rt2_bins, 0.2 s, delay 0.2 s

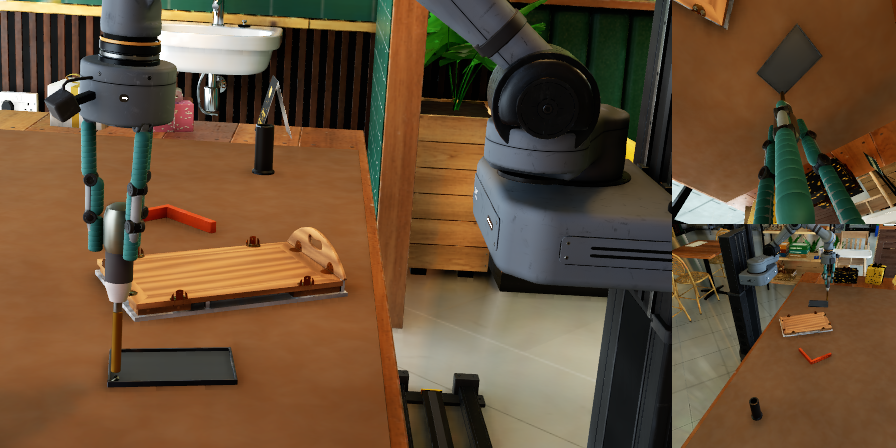R 566 110 172, 5 0 -100, -99 -12 -5, 37. Base. Camera 337 1227 528, -1 -96 -28, -100 -1 6

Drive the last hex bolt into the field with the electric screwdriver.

0 118 113 125 150 114 125 216 128 128 128
